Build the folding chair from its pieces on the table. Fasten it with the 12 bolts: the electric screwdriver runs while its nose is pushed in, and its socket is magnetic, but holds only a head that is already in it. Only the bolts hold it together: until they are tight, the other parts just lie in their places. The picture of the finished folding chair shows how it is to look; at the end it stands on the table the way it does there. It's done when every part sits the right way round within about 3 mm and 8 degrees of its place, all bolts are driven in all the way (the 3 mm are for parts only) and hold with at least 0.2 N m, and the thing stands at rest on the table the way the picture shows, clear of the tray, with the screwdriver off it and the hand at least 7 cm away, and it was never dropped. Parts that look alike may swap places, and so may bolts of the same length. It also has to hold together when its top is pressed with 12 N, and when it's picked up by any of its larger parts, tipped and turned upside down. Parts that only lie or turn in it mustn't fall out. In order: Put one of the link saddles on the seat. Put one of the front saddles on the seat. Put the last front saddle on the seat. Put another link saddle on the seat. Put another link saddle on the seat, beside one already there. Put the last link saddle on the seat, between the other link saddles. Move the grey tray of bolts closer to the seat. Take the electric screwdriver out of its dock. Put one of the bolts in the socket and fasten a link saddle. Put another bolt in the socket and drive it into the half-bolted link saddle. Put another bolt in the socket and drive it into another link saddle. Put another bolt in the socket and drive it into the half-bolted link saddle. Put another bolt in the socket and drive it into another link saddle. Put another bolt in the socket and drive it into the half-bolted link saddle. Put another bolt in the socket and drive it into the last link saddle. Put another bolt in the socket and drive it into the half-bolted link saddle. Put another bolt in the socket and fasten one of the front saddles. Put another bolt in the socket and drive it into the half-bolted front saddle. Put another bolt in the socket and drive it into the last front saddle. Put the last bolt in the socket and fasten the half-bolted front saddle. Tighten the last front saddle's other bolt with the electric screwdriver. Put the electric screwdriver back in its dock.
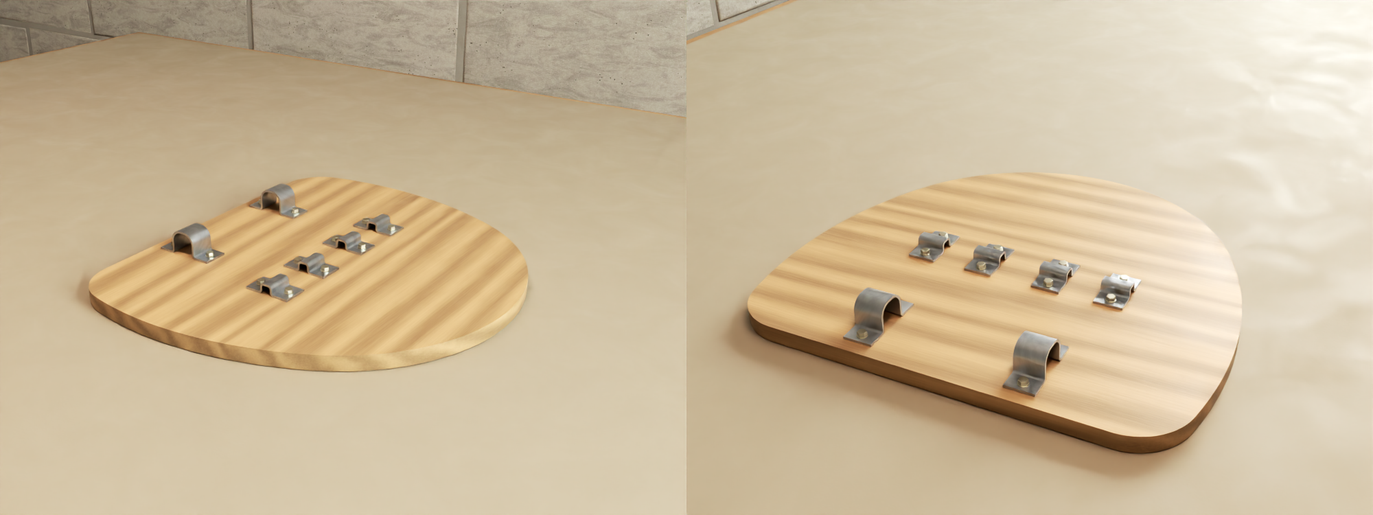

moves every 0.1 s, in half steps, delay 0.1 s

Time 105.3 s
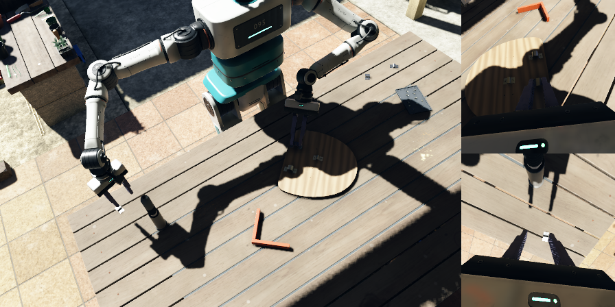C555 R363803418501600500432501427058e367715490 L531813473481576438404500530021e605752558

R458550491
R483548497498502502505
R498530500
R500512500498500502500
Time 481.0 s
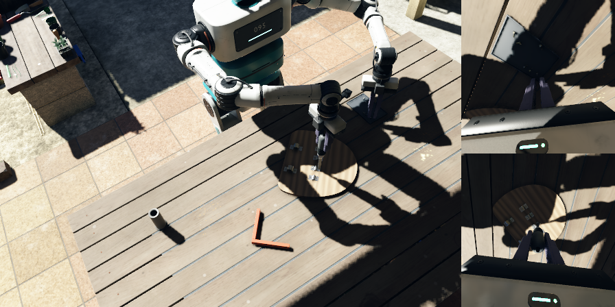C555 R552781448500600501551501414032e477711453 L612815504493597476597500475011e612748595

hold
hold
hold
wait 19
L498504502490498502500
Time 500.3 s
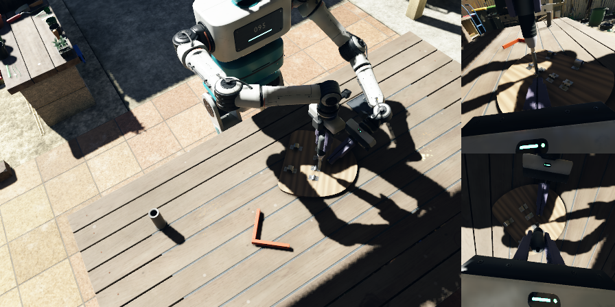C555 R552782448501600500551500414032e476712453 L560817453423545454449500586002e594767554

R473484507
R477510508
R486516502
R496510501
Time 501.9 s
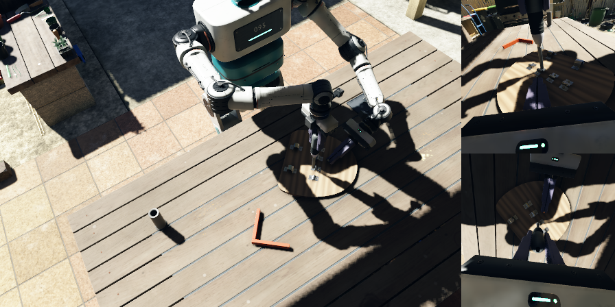C555 R546782449500600500550500414031e471711450 L560817453423545454449500586002e594767554

hold
hold
hold
hold
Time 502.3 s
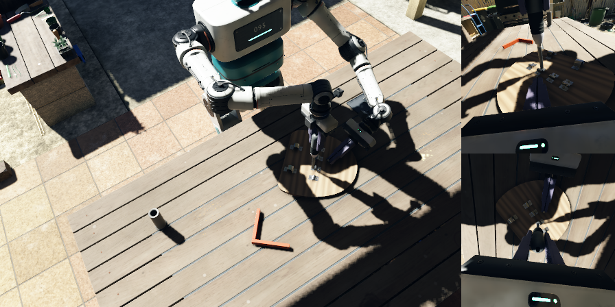C555 R546782450500600500550500414031e471711450 L560817453423545454449500586002e594767554

hold
hold
hold
hold
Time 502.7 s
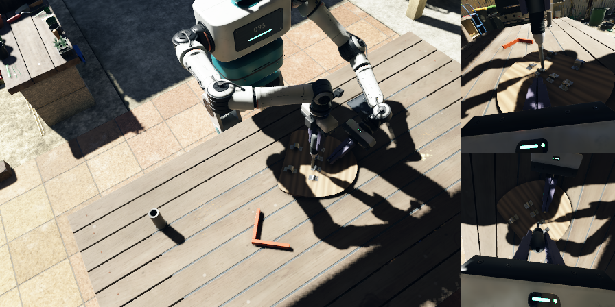C555 R546782450500600501551501414031e471712450 L560817453423545454449501586002e594767554

R498512500
hold
hold
R498510500
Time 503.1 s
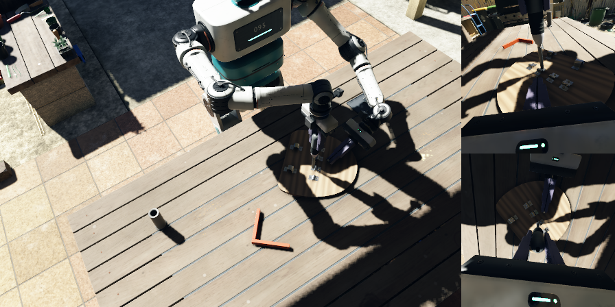C555 R546782450500600500550499414031e471711450 L560817453423545454449500586002e594767554

R500504500
R498500498
hold
hold
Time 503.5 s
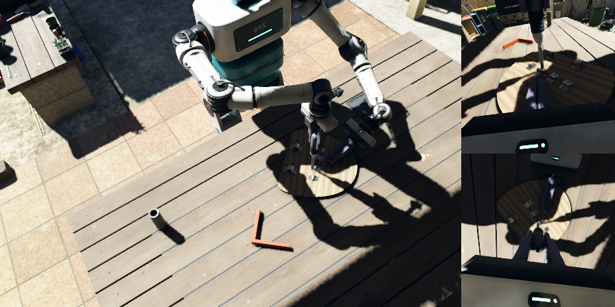C555 R546781450500600500551500414031e471711450 L560817453423545454449500586002e594767554

hold
hold
hold
R500506498
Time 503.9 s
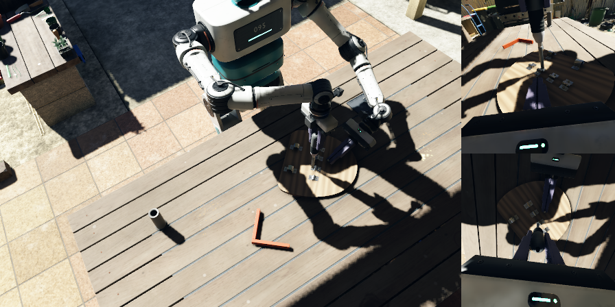C555 R546781450500600501551500414031e471711450 L560817453423545454449500586002e594767554

hold
R502508498
R502512498
hold
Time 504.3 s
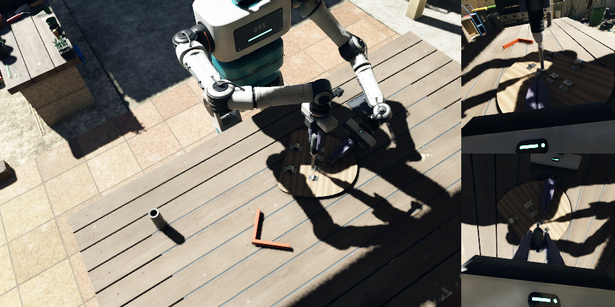C555 R546781450500600501551501414031e471711450 L560817453423545454449500586002e594767554

R500510498
R500510498
R500510498
hold
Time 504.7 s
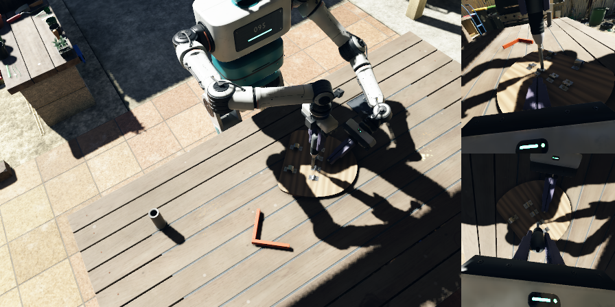C555 R546782450500600500551501414031e471712450 L560817453423545454449500586002e594767554

R500510500
hold
hold
R500510500
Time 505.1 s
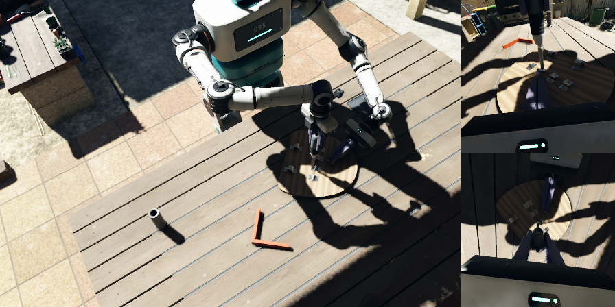C555 R546782450500600500551500414031e471712450 L560817453423545454449500586002e594767554

hold
hold
R500510500
hold
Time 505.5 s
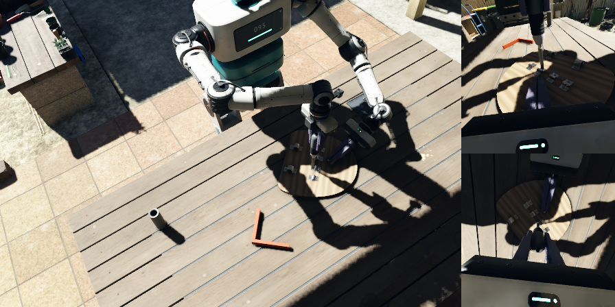C555 R546782450500600500551500414031e471712450 L560817453423545454449500586002e594767554

hold
hold
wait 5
R500506498
R500500498
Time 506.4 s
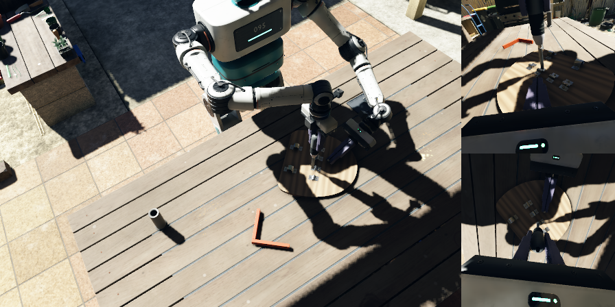C555 R546783450500600500551500414031e471712450 L560817453423545454449500586002e594767554

R500498498
hold
hold
hold
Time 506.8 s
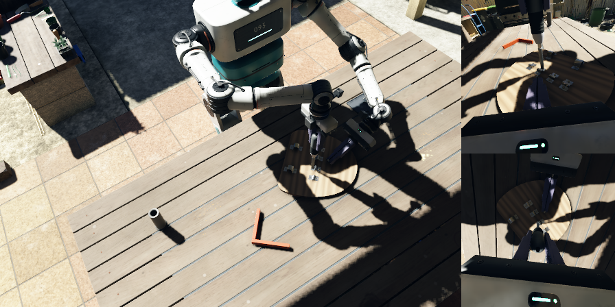C555 R546782450500600500551500414031e471711450 L560817453423545454449500586002e594767554

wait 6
R500486498
R497462496
R502432498500510500500
R508416501498526500500
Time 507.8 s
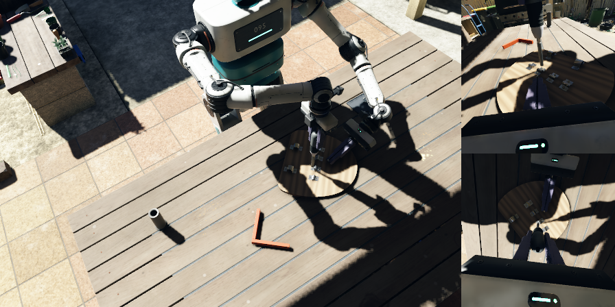C555 R545777449500600501550500413031e470710450 L560817453423545454449500586002e594767554

R519432503498554502500 L500498502497500507500
R527466505500584500500 L500484502489500518500
R532492509500598500500 L500472502486500523500
R532498507500602500500 L502470502486500523500
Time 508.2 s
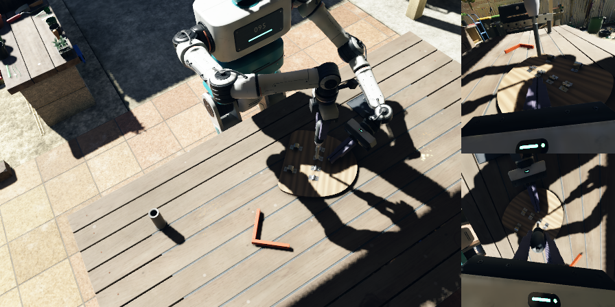C555 R550766450500600501503501400031e475703453 L560815454420536452449500586002e593768554

R530498507498604500500 L502478502489500516500
R532500509498606500500 L500490500
R532500509498602498500 L498496500500500502500
R532500509500598498500
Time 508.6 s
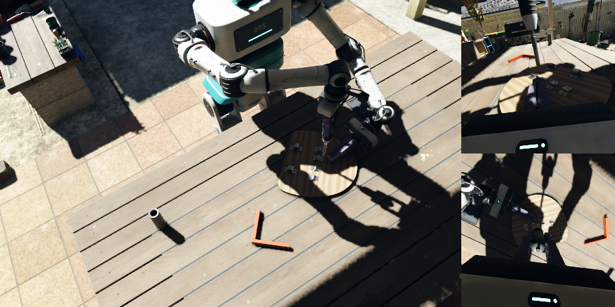C555 R557766452499600501432500427031e482702458 L561811454417525450449501586002e591769553

R525502506500582500500
R517508505500556500500
R509508505498528500500
R502502502500510498500
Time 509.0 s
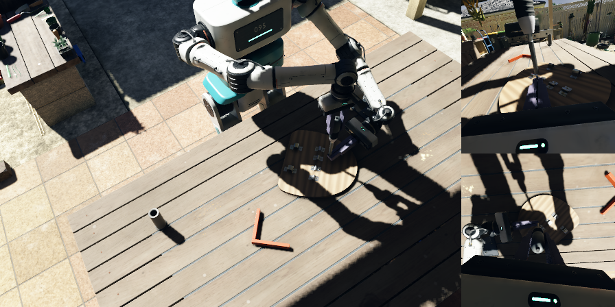C555 R562767453499600501404500471031e487703462 L561811454417525450449500586002e591769553

hold
R500498500500500500500
hold
hold
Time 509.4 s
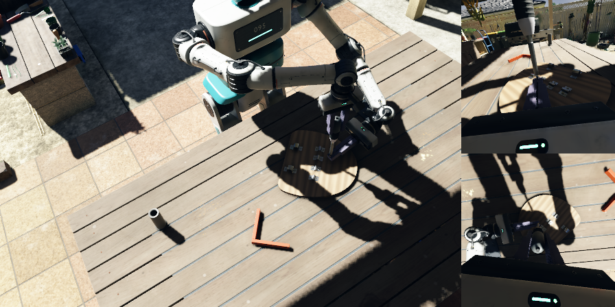C555 R562767453500600501404500473031e487703462 L561811454417525450449500586002e591769553

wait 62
R498500500
R496506499
R493510497
R496510499
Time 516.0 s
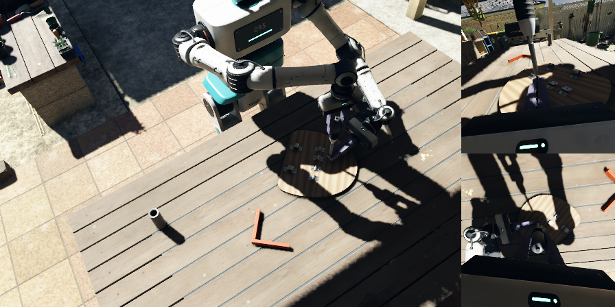C555 R562768453500600500404500473031e487703461 L561811454417525450449500586002e591769554

R500508502500492500500
R503504504500456500500
R503502504500420500500
R503500504500406500500
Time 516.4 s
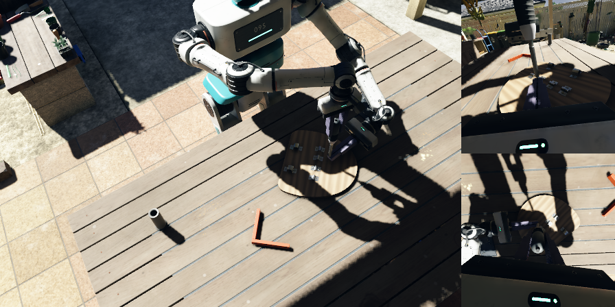C555 R561770453500600500408500460031e487704461 L561811454417525450449500586002e591769554

R503500504502404500500
R503500504502402500500
R501498504500402500500
R499498504500404500500
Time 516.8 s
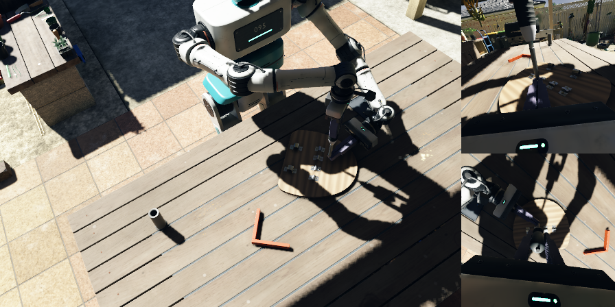C555 R562770453500600500458500409031e487705461 L561811454417525450449500586001e591769554

R499498504502404500500
R499498504502404502500
R499498504500412500500
R498500502500446500500 L502500500
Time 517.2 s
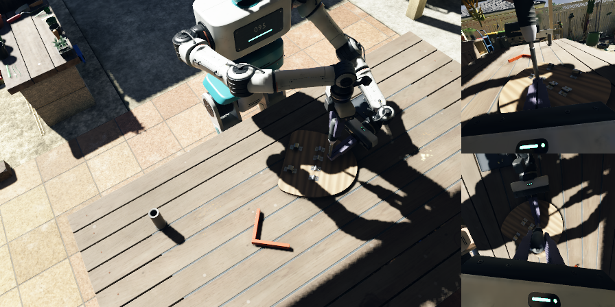C555 R562770454500600500529500404031e487706461 L560811454417525450449500586001e591769553

hold
hold
hold
hold
hold
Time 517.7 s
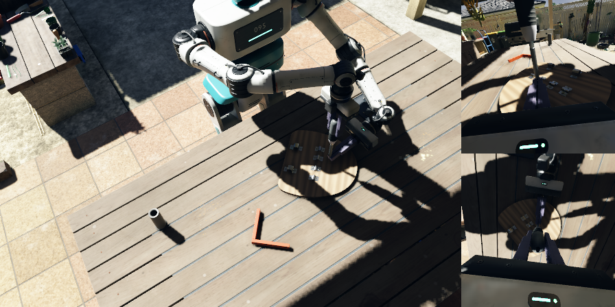C555 R562770454500600500551500414031e487706460 L561811454417525450449500586001e591769553

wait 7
R498498500500500502500
hold
hold
L500500500500500500514
L500500500500500500508
R500496498 L509498505
L525492514
L541478525
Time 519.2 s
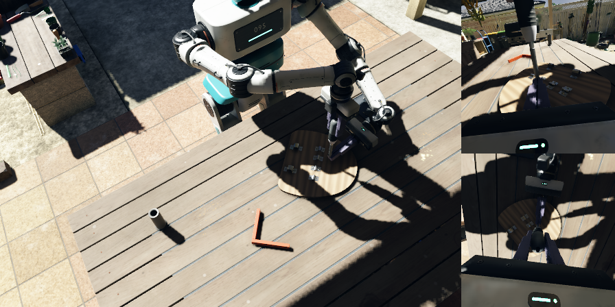C555 R562770454500600500551500414031e487706460 L561811454417525451449500586004e591769553

L548462530
R493498493 L546458531
R478498481 L532464523
R458498467 L519476515
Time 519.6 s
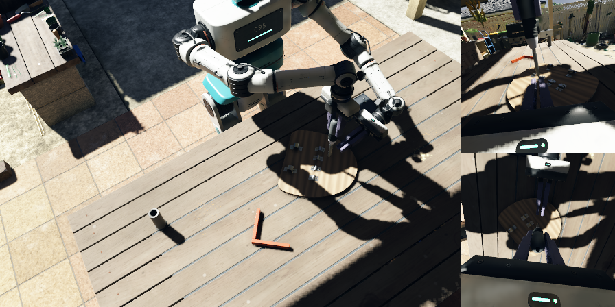C555 R561770454499600500551500414031e487706460 L571804460417525450449500586008e597766559

R437498454
R428504446
R432514447e435502465
R450528460 L500500500
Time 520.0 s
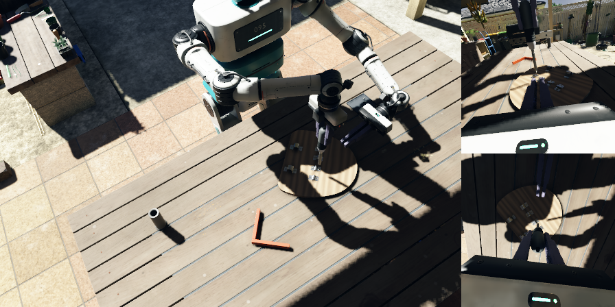C555 R549770444500600500551500414031e474706452 L573801462417525450449500586008e598765561

R477538482
R493536497 L500500500
R498522502
R500508500
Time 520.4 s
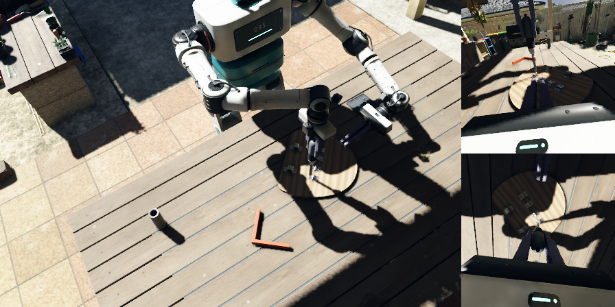C555 R542778439500600500551500414031e468709449 L573801462417525450449500586008e598765561

R500500500
hold
hold
hold
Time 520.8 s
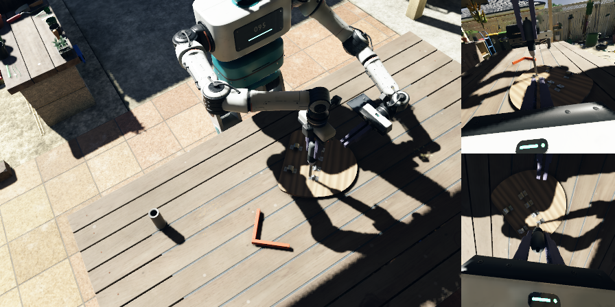C555 R542779439500600500551500414031e468710449 L573801462417525450449500586008e598765561

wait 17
R500498502 L506502509503498495500
R503500504 L519506529511490482500
R503502504 L534512553521482470503
R501502504 L544514576530478460500
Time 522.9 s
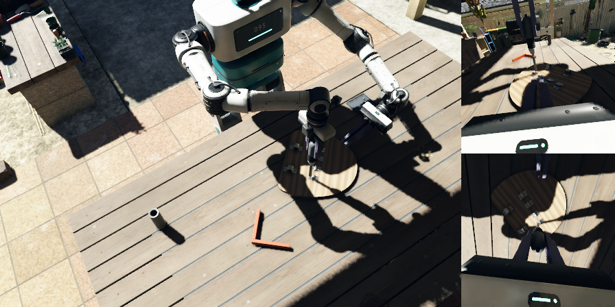C555 R542779440500600500551500414031e468710449 L575802464420532449446500584008e601764567

L548516589537474455504
R498500498 L551516597541472454500
R495500497 L552516601545470456500
R497500494 L554514602550470459500
